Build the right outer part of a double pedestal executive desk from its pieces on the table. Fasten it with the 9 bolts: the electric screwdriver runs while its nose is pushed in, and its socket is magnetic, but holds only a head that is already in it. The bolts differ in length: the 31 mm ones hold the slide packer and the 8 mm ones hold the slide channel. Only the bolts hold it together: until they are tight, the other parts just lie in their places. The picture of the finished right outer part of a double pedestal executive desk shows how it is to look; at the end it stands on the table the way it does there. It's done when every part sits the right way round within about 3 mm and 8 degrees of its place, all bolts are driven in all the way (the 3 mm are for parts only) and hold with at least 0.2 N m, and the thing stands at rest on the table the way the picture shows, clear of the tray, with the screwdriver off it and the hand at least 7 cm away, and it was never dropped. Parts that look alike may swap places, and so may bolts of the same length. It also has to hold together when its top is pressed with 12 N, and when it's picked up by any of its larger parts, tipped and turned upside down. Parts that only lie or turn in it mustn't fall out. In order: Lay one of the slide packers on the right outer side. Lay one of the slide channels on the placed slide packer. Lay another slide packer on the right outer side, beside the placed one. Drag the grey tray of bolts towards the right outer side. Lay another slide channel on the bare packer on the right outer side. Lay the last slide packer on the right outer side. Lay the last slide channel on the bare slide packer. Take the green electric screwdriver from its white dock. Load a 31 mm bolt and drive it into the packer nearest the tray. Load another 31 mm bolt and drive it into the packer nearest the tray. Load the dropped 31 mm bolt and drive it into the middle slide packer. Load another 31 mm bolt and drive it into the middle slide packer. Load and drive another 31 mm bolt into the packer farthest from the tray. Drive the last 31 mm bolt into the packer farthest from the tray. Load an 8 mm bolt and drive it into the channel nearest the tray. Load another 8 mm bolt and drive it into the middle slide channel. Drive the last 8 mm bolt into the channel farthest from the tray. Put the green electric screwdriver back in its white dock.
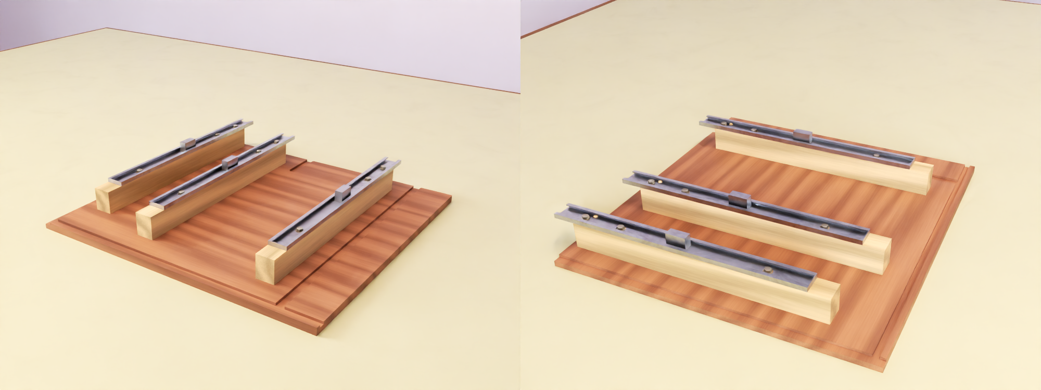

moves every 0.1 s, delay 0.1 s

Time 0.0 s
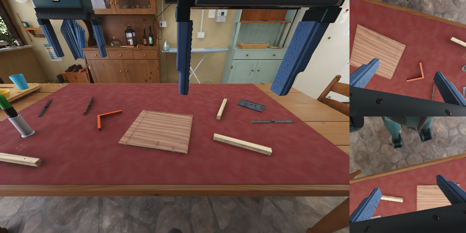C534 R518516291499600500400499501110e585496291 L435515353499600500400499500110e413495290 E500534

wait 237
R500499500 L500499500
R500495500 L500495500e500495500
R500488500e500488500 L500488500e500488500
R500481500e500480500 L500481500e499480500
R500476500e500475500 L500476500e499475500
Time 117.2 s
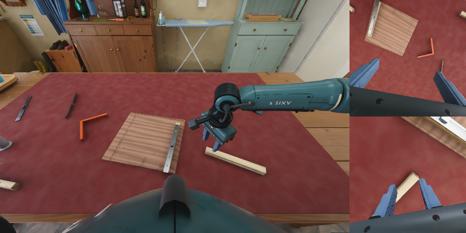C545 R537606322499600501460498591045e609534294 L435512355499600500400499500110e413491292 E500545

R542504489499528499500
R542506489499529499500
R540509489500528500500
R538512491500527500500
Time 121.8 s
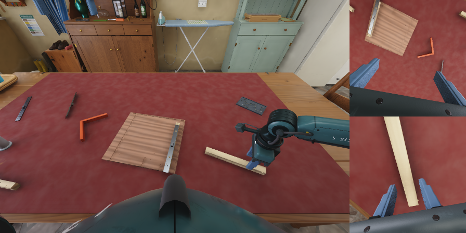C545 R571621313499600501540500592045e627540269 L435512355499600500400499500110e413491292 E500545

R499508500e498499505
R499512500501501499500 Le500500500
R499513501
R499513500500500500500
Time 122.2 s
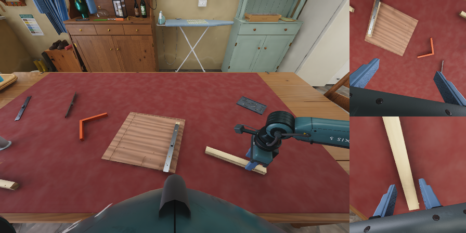C545 R571624313500600501540499591045e626540271 L435511355499600500400499500110e413491292 E500545

R500511500
R500507500
R500504499
hold
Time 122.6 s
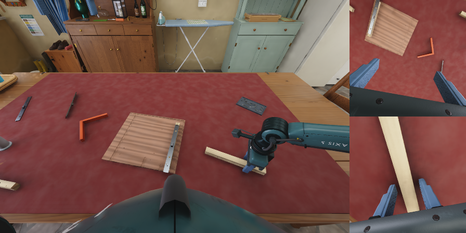C545 R571629313500600501540499592045e626542272 L435512355499600500400499500110e413491292 E500545

hold
R500500501500500500460
R500500500500500500460
R500500500500500500460
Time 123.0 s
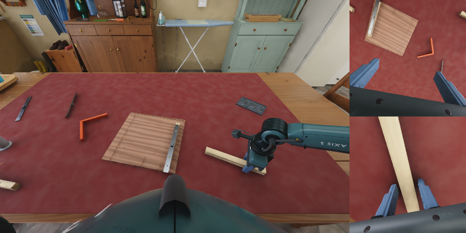C545 R571629313500600501540499592031e626542272 L435512355499600500400499500110e413491292 E500545

hold
hold
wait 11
R500498500 L502501500500498500500
R500495500 L505504499499496499500
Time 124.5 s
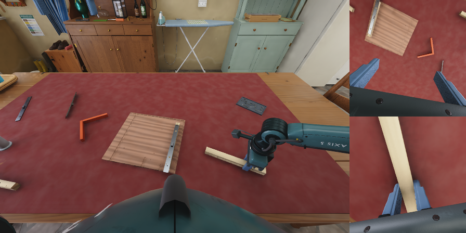C545 R571629313500600501540499592024e626542272 L435512355499600500400499500110e413491292 E500545

R500490501 L511509498498491498500
R499485501501498501500 L517514498497485496500
R497480503502495502500 L524519497495480495477
R494476506503491504500 L529522495494476495500
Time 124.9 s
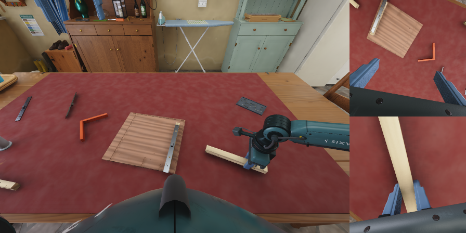C545 R570624314499600502538498592024e627540270 L441517354503600497402503482110e412493294 E500545

R490474509505487506500 L533524495493474495460
R486474513508482507500 L533525495492473495460
R482475516510479508500 L533525495491472496460e503505505
R479477519511477509500 L533525495490472496460
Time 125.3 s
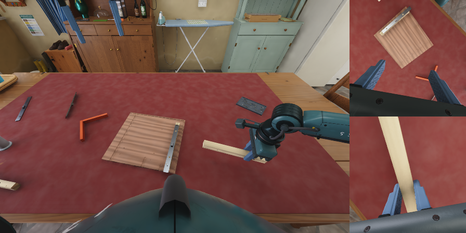C545 R565612318489599510516491598024e628537267 L456527352513599489417505444078e413496296 E500545

R476479521512476508500 L533524495490473496468
R475480522514476507500 L533525495489474497500
R475480522515477507500 L533526495489474498500
R475480522516477507500 L533525495488474498500
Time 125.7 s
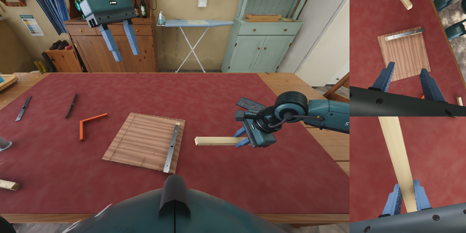C545 R555603328472593522482472594024e627537269 L471539350524595481447496416043e415500300 E500545

R475482523517478506500 L532524495487474498500e509506507
R475483523518479505500 L532525495487474499500
R476483522518480504500 L532524495486475500500
R476483521518481503500 L532524495485476500500
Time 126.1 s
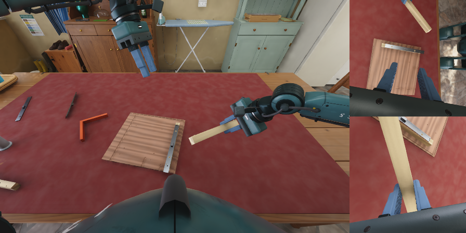C545 R544595338455583533456448573024e625537273 L485550347534590474483478404042e420504303 E500545

R479485520517483502500 L532525496485476500500
R482487516515486502500 L532526496484476501500
R487490512512491502500 L533525496483477502500
R491493508508494501500 L533524496483477502500e519512509
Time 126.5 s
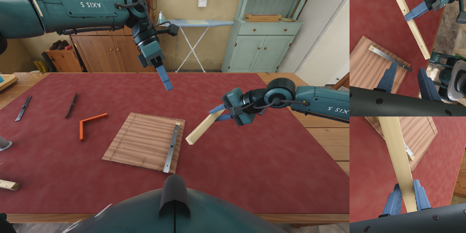C545 R535589346444573540444432546024e623538277 L499561345543584466518455412042e427510308 E500545

R496496504504496501500 L533525495482477502500
R499498501 L532525496482478502500
L529522496483480503500
L525519496485483503500
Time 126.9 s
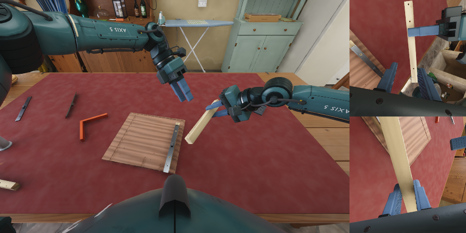C545 R533587347442570541442429540024e623538277 L514572343553575461547436439042e435516311 E500545

L520514497488488502500
L513509499492492501500
L507505500496495500500
L502502500499498500500
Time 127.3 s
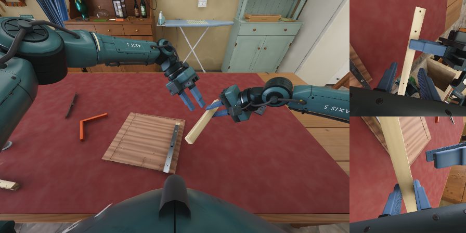C545 R533587347442570541442429540024e623538277 L521578343557571458557429459042e439521313 E500545

hold
hold
hold
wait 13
L502502498
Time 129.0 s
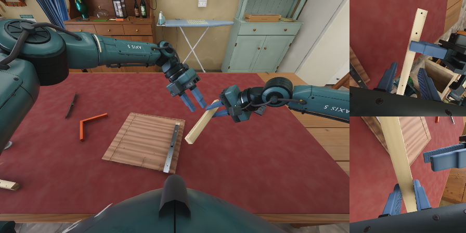C545 R533587347442570541442429540024e623538277 L522578343558570459558429460042e439521313 E500545

L505505496
L510510494
L512513493501501500500
L512514492
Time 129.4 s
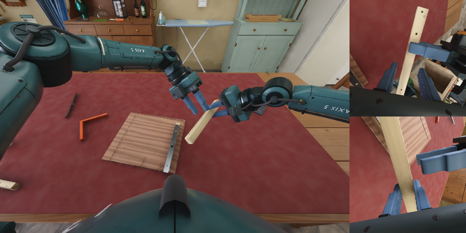C545 R533587347442570541442429540024e623538277 L525582340557571459557429459042e441522313 E500545

L511512493
L508509495
L504506497
L502503498
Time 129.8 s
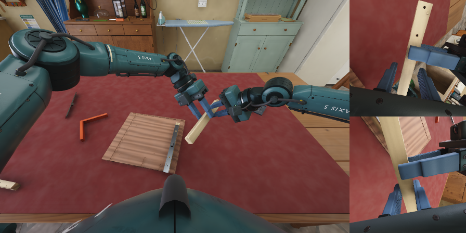C545 R533587347442570541442429540024e623538277 L529586338557571459557429458042e443524314 E500545

hold
hold
L500500501500500500460
L499500501500500500460
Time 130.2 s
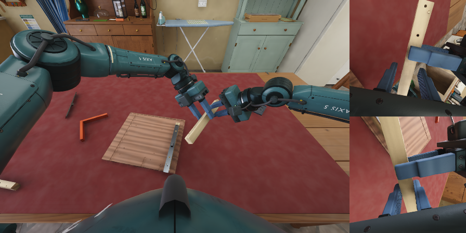C545 R533587347442570541442429540024e623538277 L529586338557571459557429458041e443524314 E500545

L500500500500500500460
Le501496499
hold
hold
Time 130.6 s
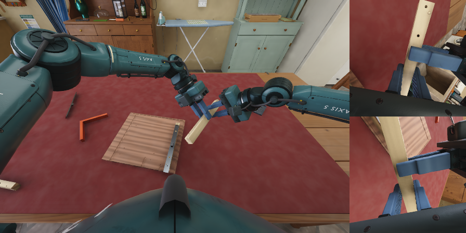C545 R533587347442570541442429540024e623538277 L529586338557571459557429459019e444524314 E500545

hold
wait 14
R500500500500500500522
hold
hold
